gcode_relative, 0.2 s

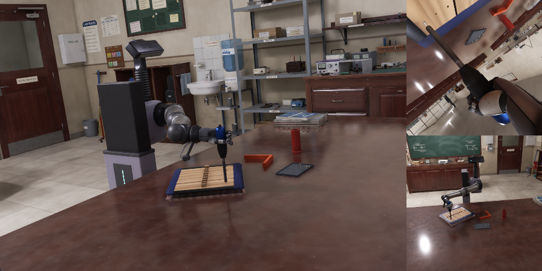R -308 -745 191, -27 -96 -10, 96 -26 -7, 0, tips 13 44 101, 19 47 102, 4 34 102, -9 38 97. Base. Camera -1496 -1586 526, 76 61 -20, 60 -79 -11

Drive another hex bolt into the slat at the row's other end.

G91 G1 X-0.1 Y-0.1 Z-0.6
